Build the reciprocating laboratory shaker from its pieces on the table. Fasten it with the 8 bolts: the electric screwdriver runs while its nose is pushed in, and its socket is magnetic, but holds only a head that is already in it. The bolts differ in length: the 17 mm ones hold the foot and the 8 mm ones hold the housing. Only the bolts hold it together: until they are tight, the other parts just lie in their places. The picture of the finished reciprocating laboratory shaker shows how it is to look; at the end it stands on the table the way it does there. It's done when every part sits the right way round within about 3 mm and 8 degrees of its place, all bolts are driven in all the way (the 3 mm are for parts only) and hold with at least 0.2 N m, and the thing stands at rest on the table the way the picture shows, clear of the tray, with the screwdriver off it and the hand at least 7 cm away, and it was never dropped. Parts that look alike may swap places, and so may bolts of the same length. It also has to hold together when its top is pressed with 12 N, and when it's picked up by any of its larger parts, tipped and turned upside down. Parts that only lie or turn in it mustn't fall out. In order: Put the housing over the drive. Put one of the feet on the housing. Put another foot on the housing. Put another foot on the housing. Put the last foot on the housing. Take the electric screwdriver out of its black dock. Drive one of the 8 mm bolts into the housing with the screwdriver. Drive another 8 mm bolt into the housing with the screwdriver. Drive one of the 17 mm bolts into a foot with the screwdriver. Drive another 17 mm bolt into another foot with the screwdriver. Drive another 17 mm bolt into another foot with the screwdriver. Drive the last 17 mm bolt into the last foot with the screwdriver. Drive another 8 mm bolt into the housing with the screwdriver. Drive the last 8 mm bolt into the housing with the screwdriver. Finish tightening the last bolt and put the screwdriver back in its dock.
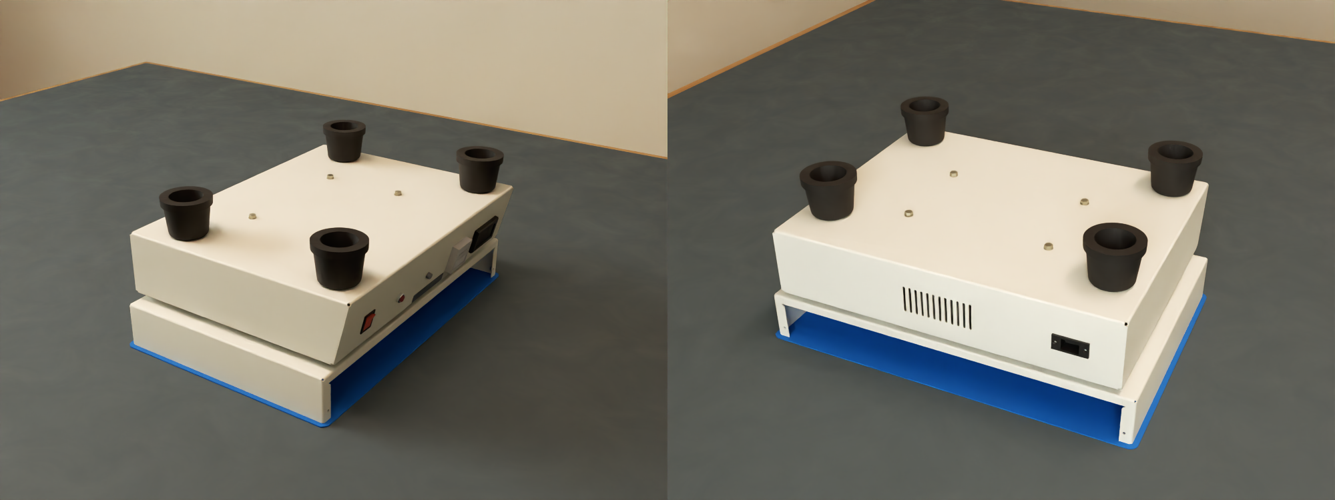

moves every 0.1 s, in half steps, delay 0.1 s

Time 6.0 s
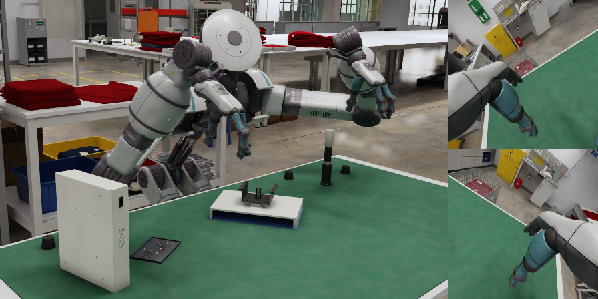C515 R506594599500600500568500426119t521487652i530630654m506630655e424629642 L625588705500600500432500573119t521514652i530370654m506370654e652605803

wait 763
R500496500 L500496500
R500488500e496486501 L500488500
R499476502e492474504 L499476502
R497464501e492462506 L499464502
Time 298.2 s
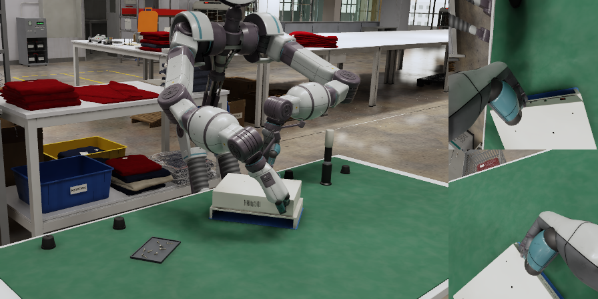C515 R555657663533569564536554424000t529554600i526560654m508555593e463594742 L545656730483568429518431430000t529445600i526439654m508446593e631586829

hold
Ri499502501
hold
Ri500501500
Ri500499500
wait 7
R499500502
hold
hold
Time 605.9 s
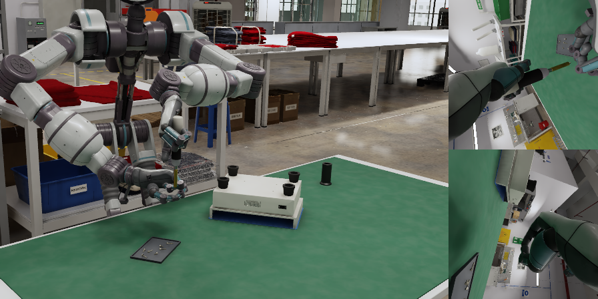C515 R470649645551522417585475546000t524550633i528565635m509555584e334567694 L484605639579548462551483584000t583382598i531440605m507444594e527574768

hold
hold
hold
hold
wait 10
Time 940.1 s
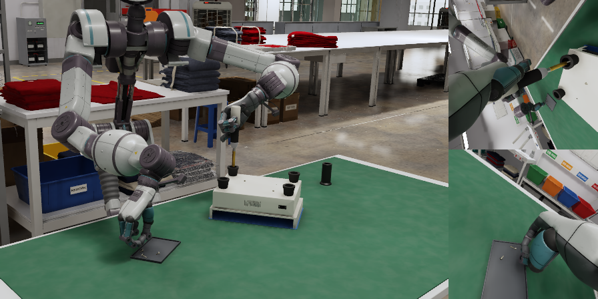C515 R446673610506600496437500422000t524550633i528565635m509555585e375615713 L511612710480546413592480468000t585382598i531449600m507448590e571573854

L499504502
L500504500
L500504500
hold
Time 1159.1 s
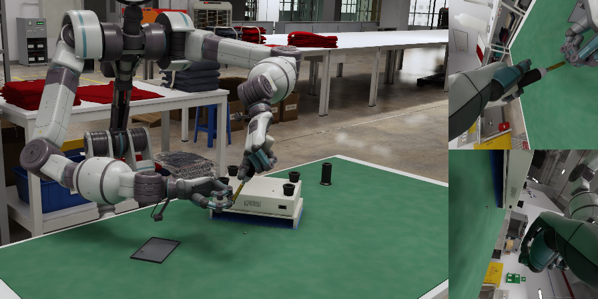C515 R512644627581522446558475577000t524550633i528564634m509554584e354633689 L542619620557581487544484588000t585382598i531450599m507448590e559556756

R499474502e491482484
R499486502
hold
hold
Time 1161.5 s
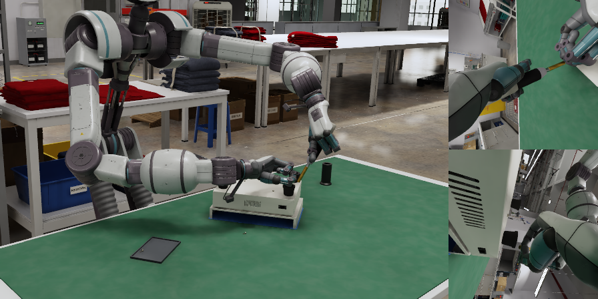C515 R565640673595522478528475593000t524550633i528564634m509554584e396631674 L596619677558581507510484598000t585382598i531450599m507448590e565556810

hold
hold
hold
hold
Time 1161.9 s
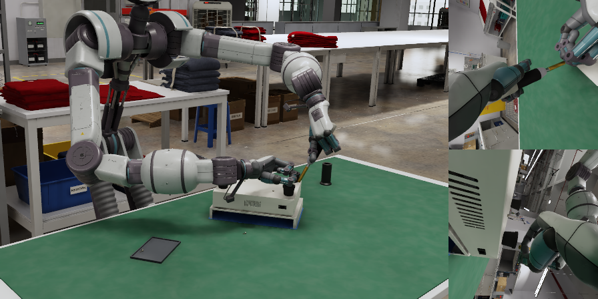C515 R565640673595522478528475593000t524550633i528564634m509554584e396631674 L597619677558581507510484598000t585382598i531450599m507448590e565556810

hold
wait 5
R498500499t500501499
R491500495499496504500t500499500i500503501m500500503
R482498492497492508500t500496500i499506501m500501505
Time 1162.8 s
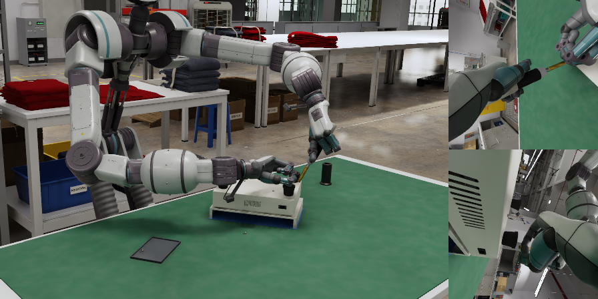C515 R565640673595523479527475593000t524550633i528565635m509554585e396631673 L597619677558581507510484598000t585382598i531450599m507448590e565556810

R472496484496486511500t500495501i499508501m500501505
R463498479496480518500t500495500m500501504
R455496472494476523500m500500503
R450494468494474525500t500499500e490428437
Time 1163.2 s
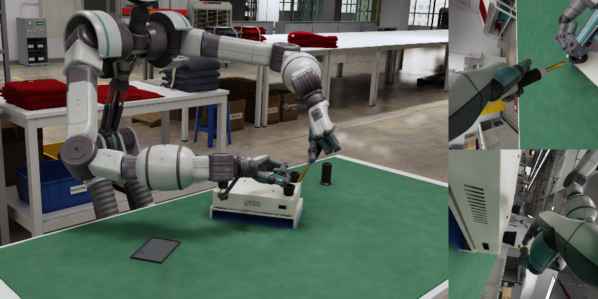C515 R558640670594533489518481597000t524544633i527572636m509555591e393622664 L597619677558581507510484598000t585382598i531450599m507448590e565556810

R450494468495472528500m500500502
R451492471494474530500m500500501
R452494473494476532500
R454498474493478533500
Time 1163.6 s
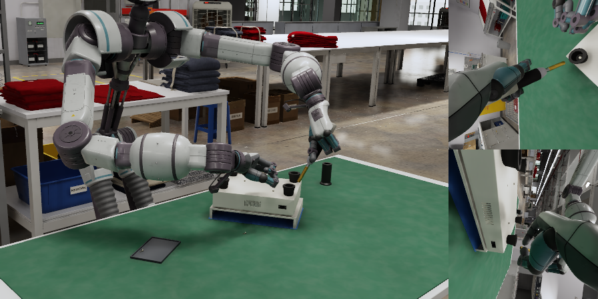C515 R547639664587550503504488599000t524544633i527573636m509555592e392609654 L597619677558581507510484598000t585382598i531450599m507448590e565556810

R458502475493478533500
R463508477492480535500
R472522482492482535500e541450478
R479532487492482535500
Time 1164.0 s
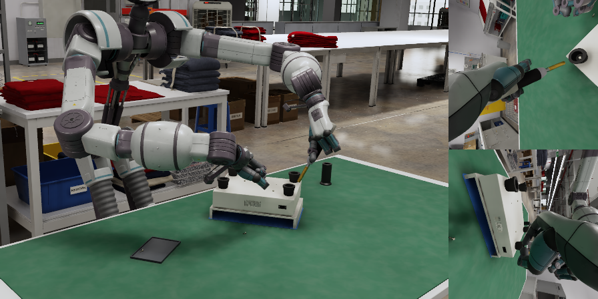C515 R538643660570570511491493599000t524544633i527573636m509555592e397599649 L597619677558581507510484598000t585382598i531450599m507448590e565556810

R484540490492484537500
R486542491492486537500
R490544492492488537500
R492544493492488537500
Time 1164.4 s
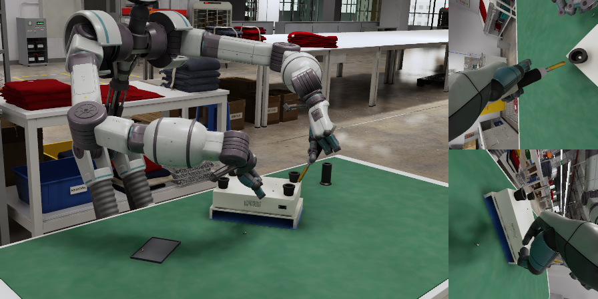C515 R535651658553584513483495599000t524544633i527573636m509555592e408593649 L597619677558581507510484598000t585382598i531450599m507448590e565556810

R492544493489490539500
R491544495487490538500
R493544496487492538500e575478517
R493546496487494538500
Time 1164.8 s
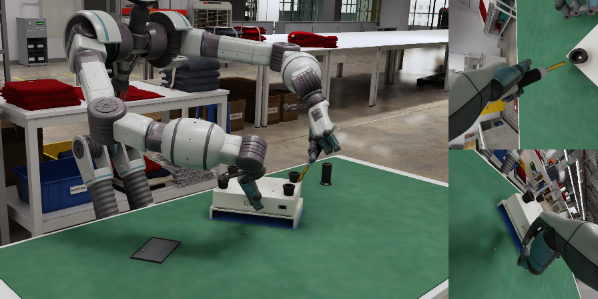C515 R532661656529595509477498597000t524544633i527573636m509555592e422590652 L597619677558581507510484598000t585382598i531450599m507448590e565556810

R493546496487496538500
R493544496488496536500
R495538496489496532500
R495530496490498528500
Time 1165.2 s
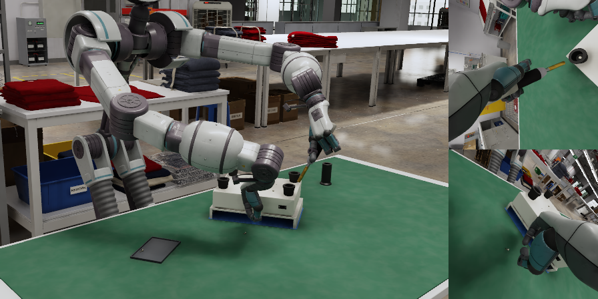C515 R530671655503600502475499597000t524544633i527573636m509555592e436588658 L597619677558581507510484598000t585382598i531450599m507448590e565556810

R496522499493498521500
R498514499496498513500
hold
R498502499497500501500
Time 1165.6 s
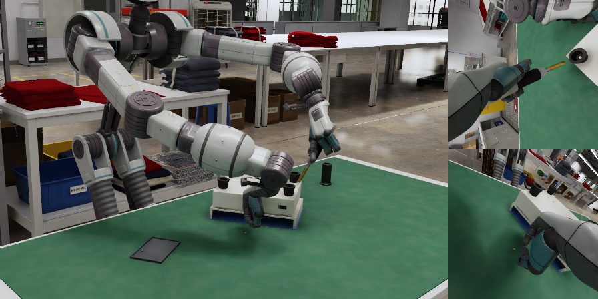C515 R529673654495600499474499597000t524544633i527573636m509555592e444588663 L597619677558581507510484598000t585382598i531450599m507448590e565556810

R498500499
hold
hold
hold
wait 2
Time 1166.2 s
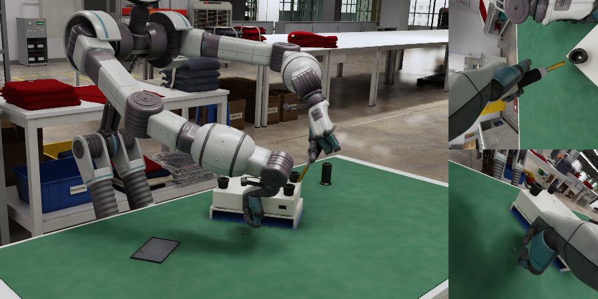C515 R529673654495600499474500597000t524544633i527573636m509555592e443588663 L597619677558581507510484598000t585382598i531450599m507448590e565556810

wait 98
Rt500498500i500501500
R496502499500498500500
R491506497500496500500
R484512497500494500500
R482516496500494500500
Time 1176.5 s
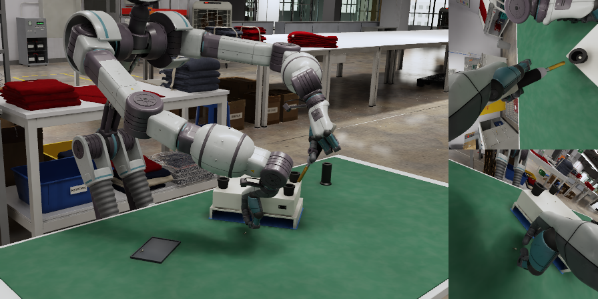C515 R527675654495600498472500596001t524542633i527574636m509555592e442589662 L597619677558581507510484598000t585382598i531450599m507448590e565556810

R486518497500496500500
R491518497500496500500
R496518499
R499516497
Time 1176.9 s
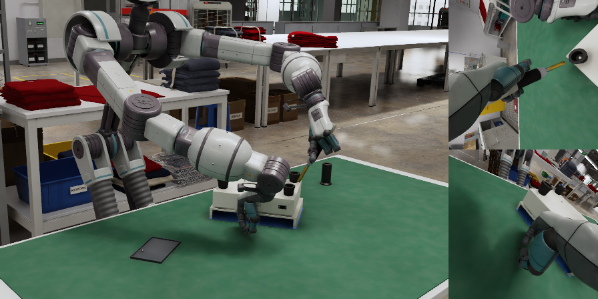C515 R525678653495600498469500595001t524542633i527574636m509555592e442590663 L597619677558581507510484598000t585382598i531450599m507448590e565556810

R500512500
R498506499500502500500e502496501
R500502500500510500500
R499500496500518500500
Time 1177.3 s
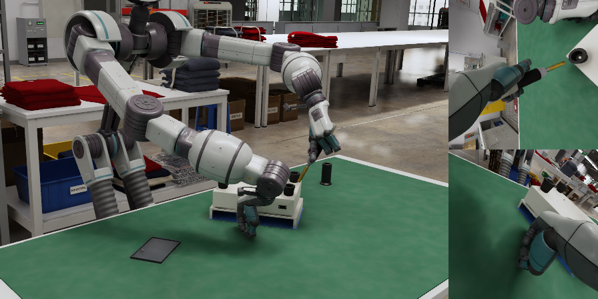C515 R525680653495600499471500596001t524542633i527574636m509555592e442590663 L597618677558581507510484598000t585382598i531450599m507448590e565556810

R499502496500528500500
R500500494500536500500
R502498494500540500500
R499500496501540498500
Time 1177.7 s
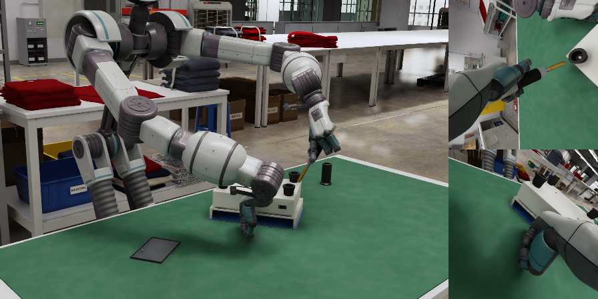C515 R525680652494600499494500600001t524542633i527574636m509555592e436592660 L597619677558581507510484598000t585382598i531450599m507448590e565556810

R499500496501538498500e451506475
R498500493501538498500
R500500494501540498500
R498500493501540498500
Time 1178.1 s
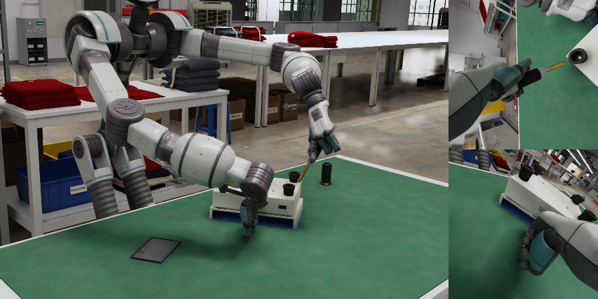C515 R525680651494600501525500597001t524542633i527574636m509555592e427594656 L597619677558581507510484598000t585382598i531450599m507448590e565556811

R496498494501540498500
R497498495501538498500
R497500495501538498500e447502482
R497500497501538498500
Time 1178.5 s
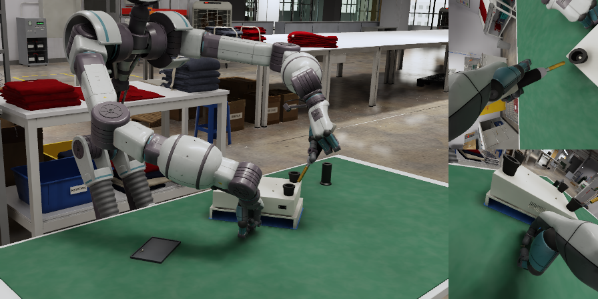C515 R525680650495600502547501588001t524542633i527574636m509555592e417595652 L597619677558581507510484598000t585382598i531450599m507448590e565556811

R495498496501540498500
R495500496501540498500
R495500496501540498500
R495500496501538498500
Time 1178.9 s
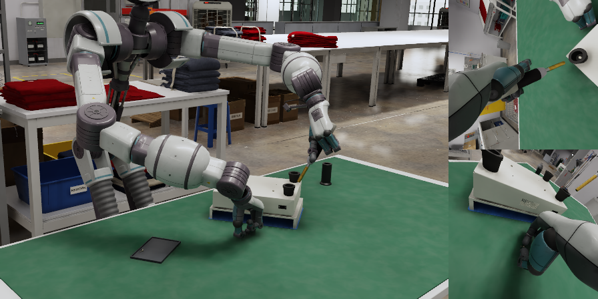C515 R524680649496600504573500569001t524542633i527574636m509555592e407596649 L597619677558581507510484598000t585382598i531450599m507448590e565556811

R495498496501538498500e452494486
R495498496499538497500
R494500498498540499500
R492500497500540500500
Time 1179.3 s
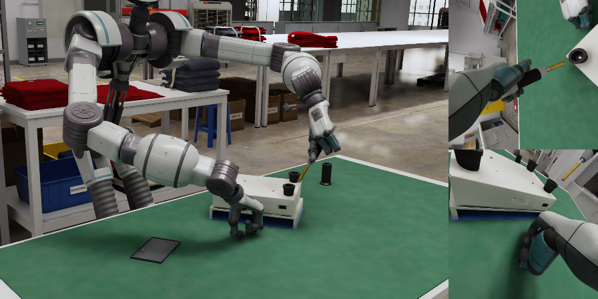C515 R523680648497600504589501546001t524542633i527574636m509555592e398594646 L597619677558581507510484598000t585382598i531450599m507448590e566556811

R494500498501538498500
R494500498501538498500
R494502498500538500500e472484490
R494500498498540499500
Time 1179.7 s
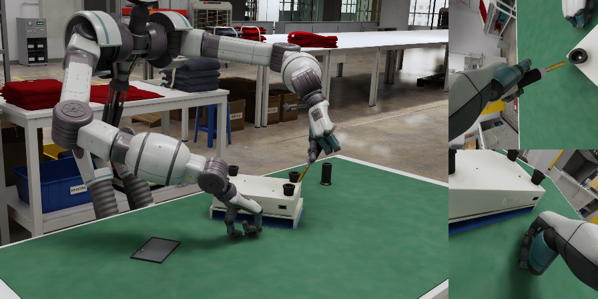C515 R522680647498600505598501520001t524542633i527574636m509555592e391592645 L597619677558581507510484598000t585382598i531450599m507448590e566556811

R494500500498538499500
R491500501501538498500
R493500502501538498500
R493500502500538500500
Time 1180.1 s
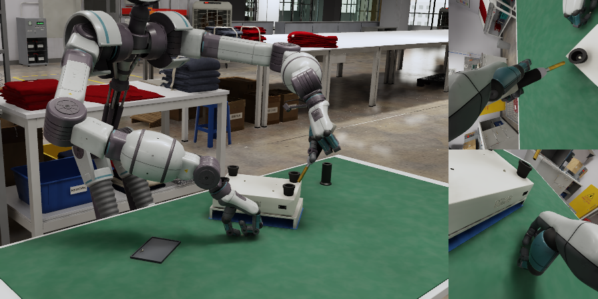C515 R521680647500600506600500493001t524542633i527574636m509555592e386592644 L597619677558581507510484598000t585382598i531450599m507448590e565556811

R495500503498536499500
R496500501498530499500
R497500501498520499500e494506504
hold
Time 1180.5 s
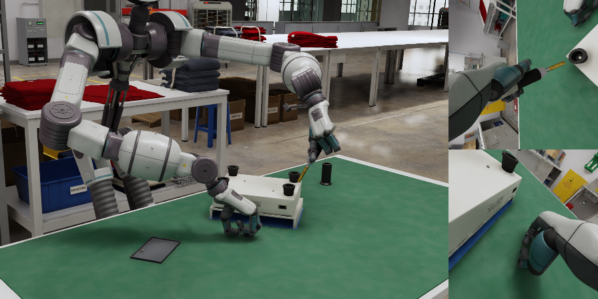C515 R520681648501600505597500476001t524542633i527573636m509555592e384594645 L597619677558581507510484598000t585382598i531450599m507448590e565556811

R500500500500502500500
R498502499
R500496500
R500492500t500501500i500499500
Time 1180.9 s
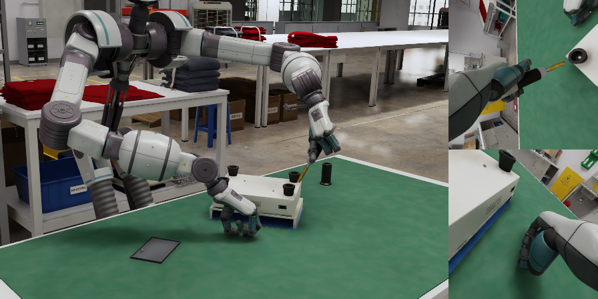C515 R520680648501600505597500475001t524542633i527574636m509555592e384594645 L597619677558581507510484598000t585382598i531450599m507448590e565556810

R500488500500496500500t500503499i500497499m500499498
R501486498500488500500t500501500i500499500m500499500
R503486497500480500500t500501500m500500501
R504488493500474500500
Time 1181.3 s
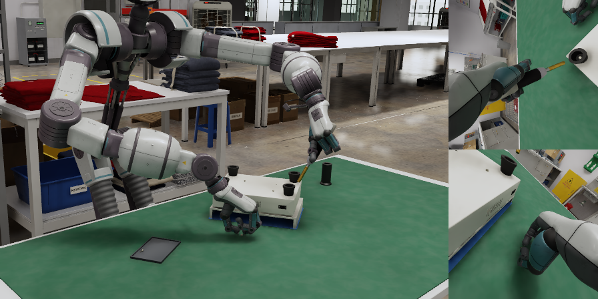C515 R521678647501600505599500484000t524544633i527572635m509554592e384591644 L597619677558581507510484598000t585382598i531450599m507448590e565556810

R507488492500466500500
R507486492500462500500
R509486492500460500500
R507488492502462501500
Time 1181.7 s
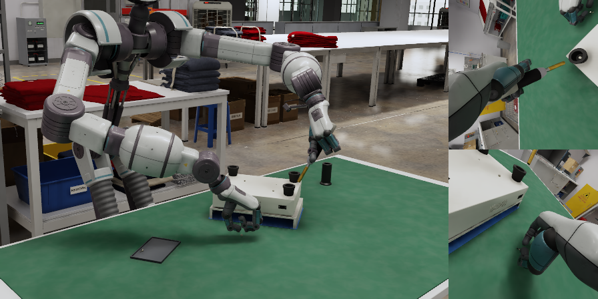C515 R522675646500600504600500507000t524544633i527572636m509555593e388588642 L597619677558581507510484598000t585382598i531450599m507448590e565556810

R507492492502464501500
R504492493502470501500
R504494495500478500500
R503496499500488500500
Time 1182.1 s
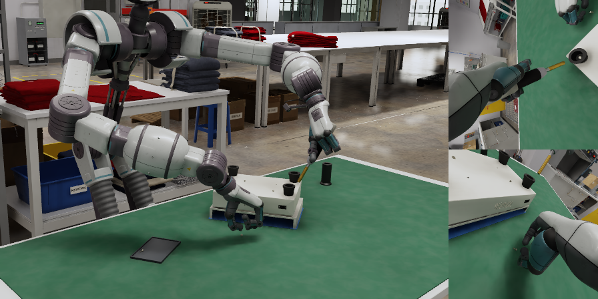C515 R523674644499600505596500529000t524544633i527572636m509555593e392588643 L597619677558581507510484598000t585382598i531450599m507448590e565556810

R501498498500494500500
hold
hold
hold
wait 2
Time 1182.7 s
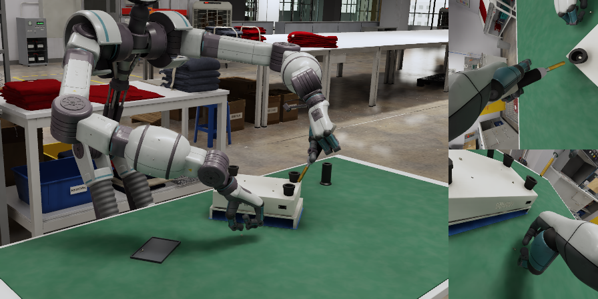C515 R523674644499600505595500531000t524544633i527572636m509555593e393589643 L597619677558581507510484598000t585382598i531450599m507448590e565556810

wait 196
R499500502
R498502506500498500500
R495506509500494500500
R493512515500492500500
R493514521500490500500
R493516521500490500500
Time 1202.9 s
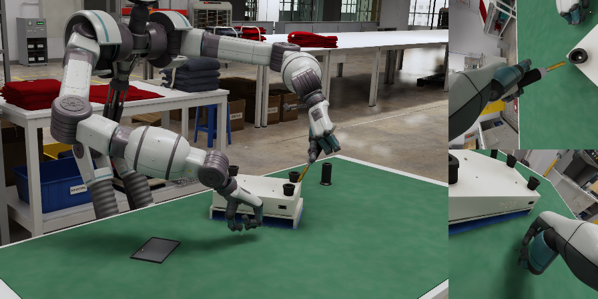C515 R522676647498600505593500536000t524544633i527572636m509555593e392590644 L597619677558581507510484598000t585382598i531450599m507448590e565556810

R496514513500492500500e504502501
R496516505
R499514502500498500500
R497516501
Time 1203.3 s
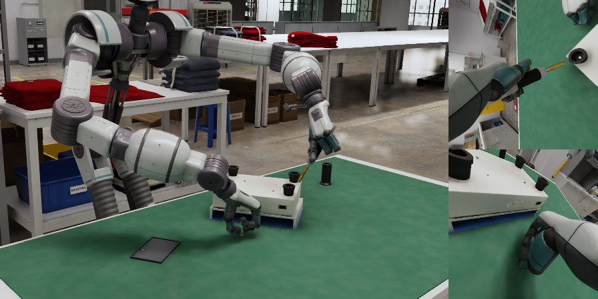C515 R521679648498600505592500539000t524544633i527572636m509555593e393591644 L597619677558581507510484598000t585382598i531450599m507448590e565556810

R500510500
R500506500
R502504501
hold
